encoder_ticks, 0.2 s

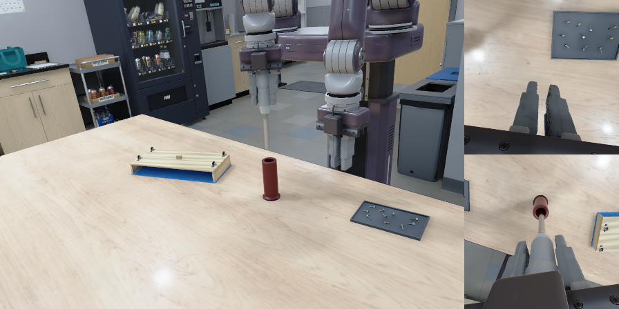R joints -34 26 50 54 0 51 0, 446 69 274, -1 0 -100, 56 -83 0, 35. L joints 13 54 8 106 1 12 -13, 431 271 153, 0 0 -100, 0 100 0, 14. Torso joints 831. Base. Camera 1055 643 487, -60 -70 -39, -73 68 -10
1663,2340,2615,2662,2048,2624,2047,35,2191,2660,2134,3254,2058,2190,1898,14,831,0,0,2048

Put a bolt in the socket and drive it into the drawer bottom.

1665,2337,2616,2664,2048,2623,2046,0,2189,2659,2134,3255,2056,2189,1902,14,831,0,-2,2048
